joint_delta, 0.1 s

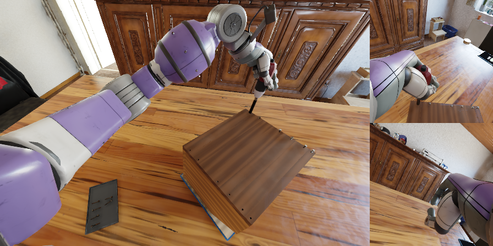R joints 28 62 12 121 49 -51 27, 540 -350 302, 52 13 -85, 85 0 52, 2, tips 18 34 107, 18 59 108, 6 43 74, -10 41 66. L joints 94 23 -45 84 69 -74 53, 607 -13 327, -20 -62 -76, -98 16 12, 0, tips 14 -42 122, 23 -46 124, 8 -50 123, -10 -44 56. Torso joints 432. Base. Head 28 46. Camera 158 37 556, 62 32 -72, 46 -89 0

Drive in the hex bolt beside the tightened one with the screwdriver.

R498500502500500500500500t500500500i500500500m500500500r500500500 L512488498509495490524500t504474487i493519490m496511493r500500500 B500500500
